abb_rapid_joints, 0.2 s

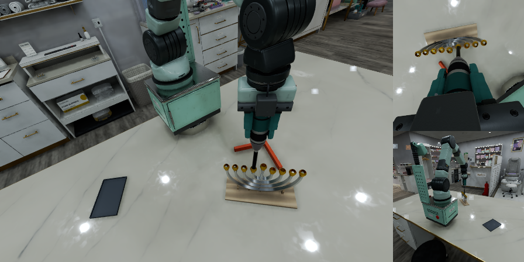R joints -9 24 -9 110 5 47 39, 441 -20 1038, -1 0 -100, -67 -74 1, 37. Camera 637 -253 1330, -67 29 -68, 51 84 -15
MoveAbsJ [-8.6,24.3,-9.0,109.8,4.9,46.6,39.1], vmax, fine, tool0;
g_MoveTo 37.3;

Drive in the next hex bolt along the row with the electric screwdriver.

MoveAbsJ [-8.3,23.1,-8.4,109.3,4.3,48.2,36.7], vmax, fine, tool0;
g_MoveTo 20.9;
